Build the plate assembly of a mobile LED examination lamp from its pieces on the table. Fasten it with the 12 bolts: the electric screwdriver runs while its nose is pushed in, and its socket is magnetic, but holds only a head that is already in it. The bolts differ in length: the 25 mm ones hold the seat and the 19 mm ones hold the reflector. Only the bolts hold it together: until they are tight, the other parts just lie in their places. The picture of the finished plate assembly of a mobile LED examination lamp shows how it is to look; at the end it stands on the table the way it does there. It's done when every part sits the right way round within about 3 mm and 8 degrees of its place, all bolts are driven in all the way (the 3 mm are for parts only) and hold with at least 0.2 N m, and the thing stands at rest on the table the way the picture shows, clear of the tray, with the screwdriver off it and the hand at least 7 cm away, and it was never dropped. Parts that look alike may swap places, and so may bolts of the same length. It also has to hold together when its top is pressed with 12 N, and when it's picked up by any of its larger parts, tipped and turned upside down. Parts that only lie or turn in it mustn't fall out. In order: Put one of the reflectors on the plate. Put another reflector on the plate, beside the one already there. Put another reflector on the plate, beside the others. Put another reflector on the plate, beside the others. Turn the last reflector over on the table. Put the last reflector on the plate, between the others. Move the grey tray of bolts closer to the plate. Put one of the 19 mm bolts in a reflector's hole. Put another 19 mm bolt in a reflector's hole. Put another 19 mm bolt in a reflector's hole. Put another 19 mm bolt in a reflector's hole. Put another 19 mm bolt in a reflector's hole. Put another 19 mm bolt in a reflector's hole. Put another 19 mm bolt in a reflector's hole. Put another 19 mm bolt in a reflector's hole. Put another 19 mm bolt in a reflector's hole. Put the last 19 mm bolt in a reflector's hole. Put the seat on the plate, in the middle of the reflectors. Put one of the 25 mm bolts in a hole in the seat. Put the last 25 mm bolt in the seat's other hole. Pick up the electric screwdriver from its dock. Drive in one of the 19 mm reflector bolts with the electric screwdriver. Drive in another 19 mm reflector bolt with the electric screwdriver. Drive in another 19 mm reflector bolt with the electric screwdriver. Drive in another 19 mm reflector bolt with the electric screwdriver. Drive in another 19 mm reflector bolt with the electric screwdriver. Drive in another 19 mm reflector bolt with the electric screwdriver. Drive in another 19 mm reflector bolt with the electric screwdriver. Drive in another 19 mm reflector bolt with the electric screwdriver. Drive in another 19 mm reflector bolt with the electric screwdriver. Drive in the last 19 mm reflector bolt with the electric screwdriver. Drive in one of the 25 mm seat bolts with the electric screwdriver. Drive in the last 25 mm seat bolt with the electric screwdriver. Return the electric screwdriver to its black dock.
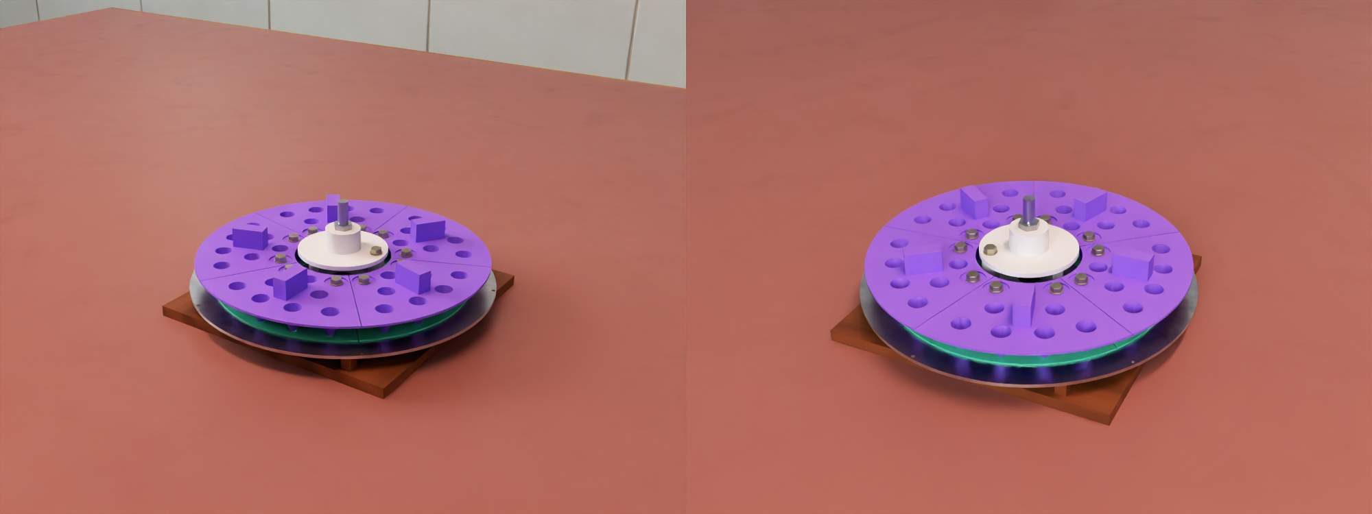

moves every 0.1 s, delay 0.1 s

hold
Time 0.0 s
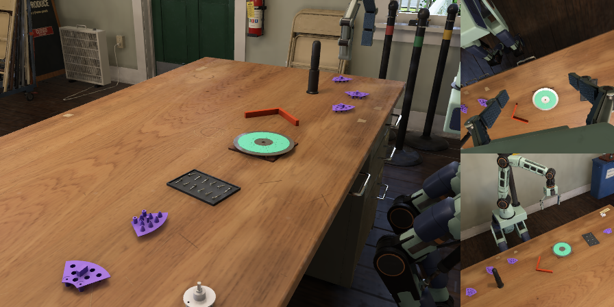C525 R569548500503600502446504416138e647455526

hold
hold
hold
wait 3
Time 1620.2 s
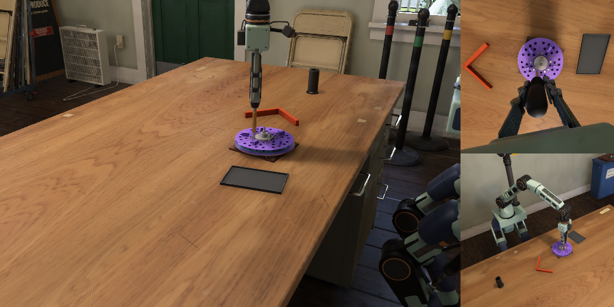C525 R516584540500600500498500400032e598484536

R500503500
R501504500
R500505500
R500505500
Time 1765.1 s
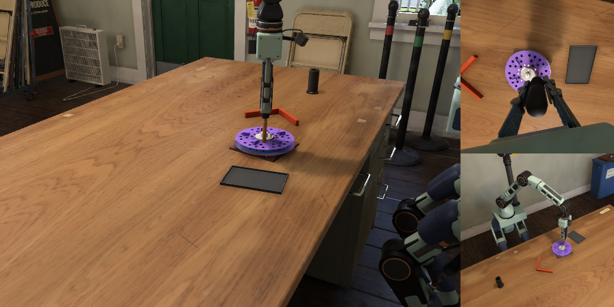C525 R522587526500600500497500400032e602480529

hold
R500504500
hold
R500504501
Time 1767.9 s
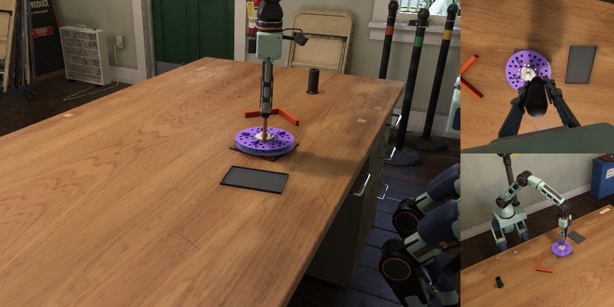C525 R522587526500600501497501400032e602480529

hold
hold
hold
hold
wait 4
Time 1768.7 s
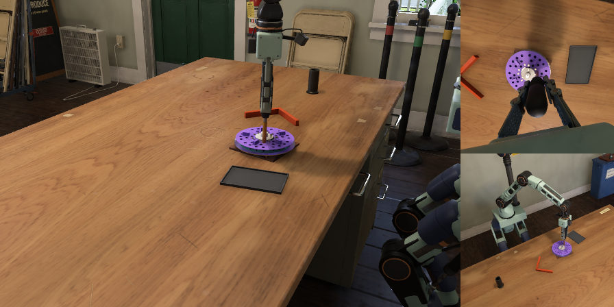C525 R522587526500600501497501400032e602480529

hold
hold
hold
hold
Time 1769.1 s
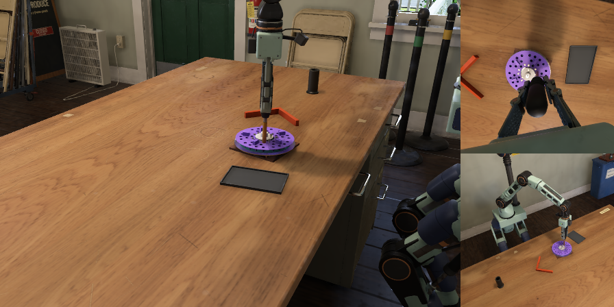C525 R522587526500600501497501400032e602480529

hold
hold
hold
hold
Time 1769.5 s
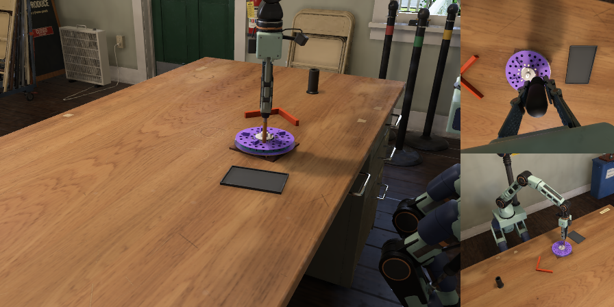C525 R522587526500600501497501400032e602480529

hold
hold
hold
hold
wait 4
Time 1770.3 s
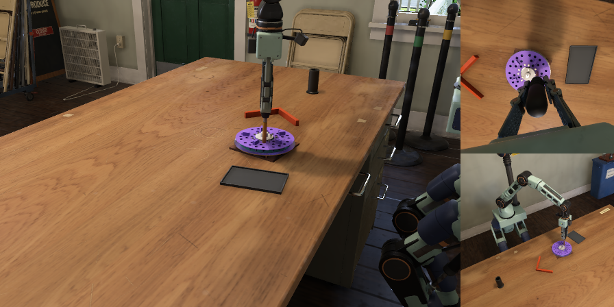C525 R522587526500600501497501400032e602480529

hold
hold
hold
hold
hold
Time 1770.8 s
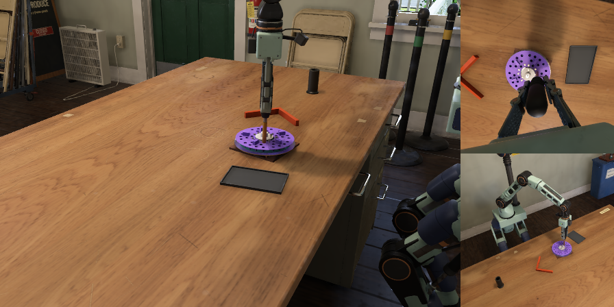C525 R522587526500600501497501400032e602480529

hold
hold
hold
hold
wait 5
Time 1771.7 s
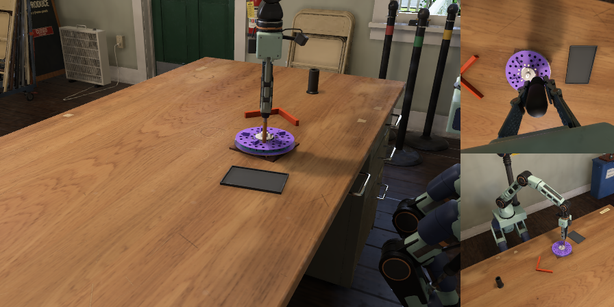C525 R522587526500600501497501400032e602480529

hold
hold
hold
hold
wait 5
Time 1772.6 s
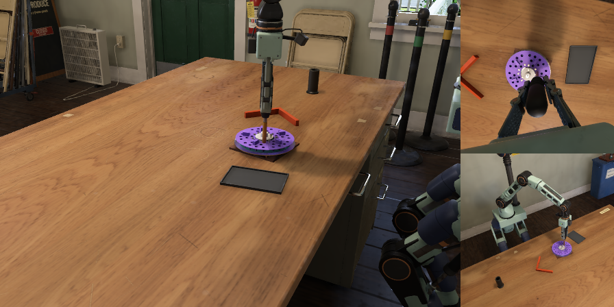C525 R522587526500600501497501400032e602480529

hold
hold
hold
hold
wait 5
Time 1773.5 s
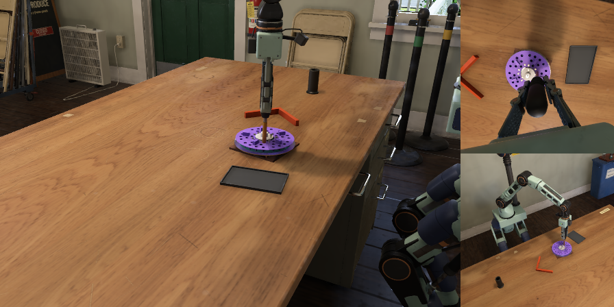C525 R522587526500600501497501400032e602480529

hold
hold
hold
hold
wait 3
